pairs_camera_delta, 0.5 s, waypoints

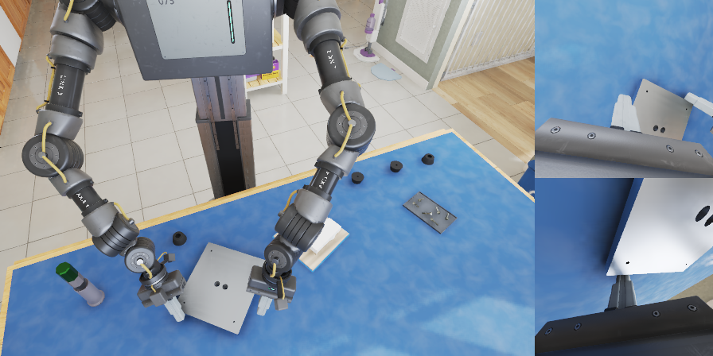R -239 374 886, 39 87 31, 92 -38 -9, 0. L -14 336 835, -25 83 49, -96 -27 -4, 0. Base. Camera 929, -2 -66 -75

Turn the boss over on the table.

R: position x=-30 y=-51 z=+49 rotation rx=+0.4 ry=-0.2 rz=-0.4 grip=+1 | L: position x=+0 y=-1 z=+0 rotation rx=-0.1 ry=+0.0 rz=+0.0 grip=+1 | base forward=+0 left=+0 turn_left=+0.0
